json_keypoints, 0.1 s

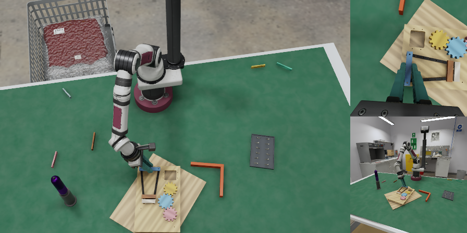R 359 -60 55, 6 37 -93, 99 -17 0, 13. Camera 978 -49 1504, -50 7 -87, 16 99 -1
{"arm": {"points": [351.2, -104.3, 166.4, 342.3, -57.6, 55.0, 375.1, -63.3, 55.0]}}

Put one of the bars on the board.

{"arm": {"points": [351.9, -102.6, 161.5, 345.3, -57.2, 49.8, 372.6, -61.8, 49.7]}}
